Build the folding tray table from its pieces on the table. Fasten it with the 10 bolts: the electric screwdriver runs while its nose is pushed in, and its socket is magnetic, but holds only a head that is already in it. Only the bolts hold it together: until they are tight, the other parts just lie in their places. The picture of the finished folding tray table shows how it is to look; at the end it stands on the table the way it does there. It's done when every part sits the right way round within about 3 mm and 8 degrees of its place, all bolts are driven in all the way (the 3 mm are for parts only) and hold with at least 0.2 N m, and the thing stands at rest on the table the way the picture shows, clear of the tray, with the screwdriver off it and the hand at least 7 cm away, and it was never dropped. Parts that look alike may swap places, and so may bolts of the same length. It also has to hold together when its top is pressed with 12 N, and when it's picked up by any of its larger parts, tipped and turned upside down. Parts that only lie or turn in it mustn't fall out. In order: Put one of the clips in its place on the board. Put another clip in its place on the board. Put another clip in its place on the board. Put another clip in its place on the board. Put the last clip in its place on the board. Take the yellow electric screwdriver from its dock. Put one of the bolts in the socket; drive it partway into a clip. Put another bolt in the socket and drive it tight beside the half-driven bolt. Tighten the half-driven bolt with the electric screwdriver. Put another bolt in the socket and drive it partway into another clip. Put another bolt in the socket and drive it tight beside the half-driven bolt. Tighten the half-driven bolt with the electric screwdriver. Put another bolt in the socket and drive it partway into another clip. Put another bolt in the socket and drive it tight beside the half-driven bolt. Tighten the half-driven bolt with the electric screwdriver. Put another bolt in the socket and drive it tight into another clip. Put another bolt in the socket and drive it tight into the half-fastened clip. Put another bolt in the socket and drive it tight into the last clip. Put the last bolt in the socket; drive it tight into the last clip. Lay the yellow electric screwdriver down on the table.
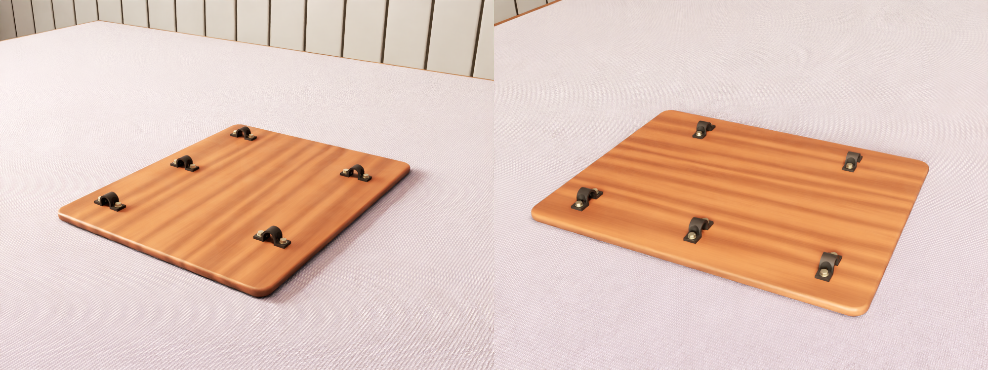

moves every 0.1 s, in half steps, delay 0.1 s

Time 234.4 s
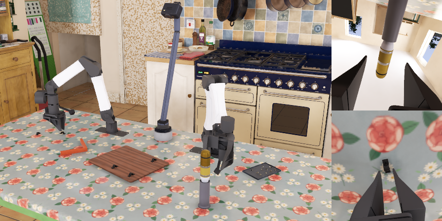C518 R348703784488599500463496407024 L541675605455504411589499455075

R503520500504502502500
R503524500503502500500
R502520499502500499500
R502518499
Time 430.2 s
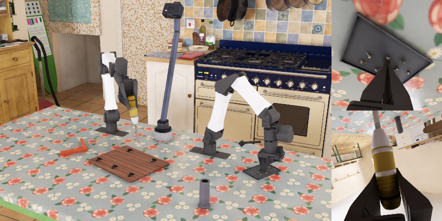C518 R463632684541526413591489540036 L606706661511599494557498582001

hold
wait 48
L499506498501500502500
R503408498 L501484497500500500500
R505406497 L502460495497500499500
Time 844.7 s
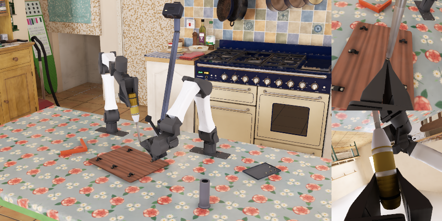C518 R465630685544524413590490543036 L467681679434552554567507574001

hold
L499508503
L501498502501500502500
L501494502
L500492504502500503500
L498490505503500505500
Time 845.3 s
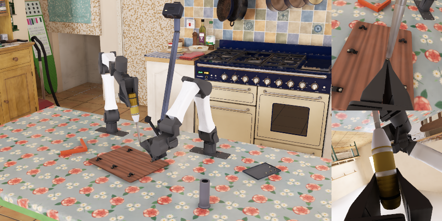C518 R465630685544524413590490543036 L467681679434552555567506574001

L498488505506502506500
L499490503
hold
hold
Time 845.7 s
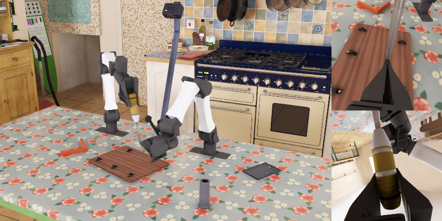C518 R465630685544524414590490543036 L467681680434550556567506574001

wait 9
L498496501501500502500
L501506497496500497500
L503514494493500492500
L501504497494498494500
L499492498496496497500
L500488496
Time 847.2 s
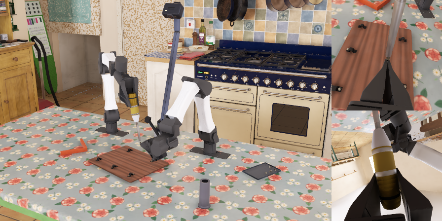C518 R465630685544524414590490543036 L467682680435553555567506574001

L502492499
L500498504500500500500
L500498504
L500496504503500501500
L499494503502500503500
L499492503503500505500
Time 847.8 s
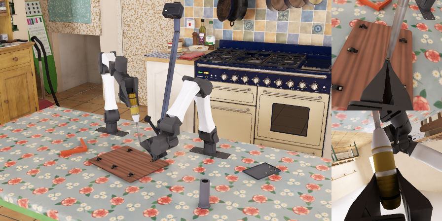C518 R465630685544524414590490543036 L467681679435553554566505575001

L498490505
L498492505
L499494503502500503500
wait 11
L500498500500500500500
L501504497497500499500
L500510500496502497500
L501512502497504499500
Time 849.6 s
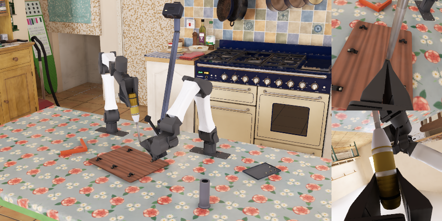C518 R465630685544524414590490543036 L467681679434553554566505575001

L502512499
hold
L499500503500500500500
L499494503501500502500
L501492502502500503500
L499490503503500505500
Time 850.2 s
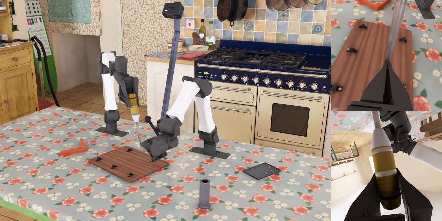C518 R465630685544524414590490543036 L467682679435553554567506574001

L498490505
L499490503503500505500
hold
hold
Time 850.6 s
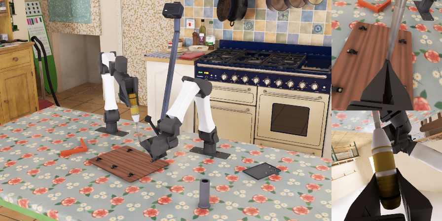C518 R465630685544524414590490543036 L467681680434551555567506574001

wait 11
R505460493488498495500 L497480504503500510500
R504494495499498498500 L491458505505500518500
R504536503512498505500 L487434505510502526500
R504578511526498510500 L485410506513502536500
R500602516535498513500 L483398507515502542500
R498612517538498515500 L483394507515502542500
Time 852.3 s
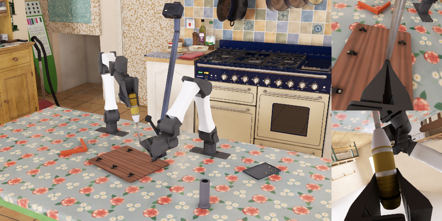C518 R465631685545525414589489543036 L467680680433549556567507574001

R498588513530498513500 L485410506513502536500
R499546503516500507500 L489434504509500527500
R501502497501500502500 L492458502505500518500
R503460494486500496500 L497476502502500508500
R505444493480500493500 L497484502501500506500
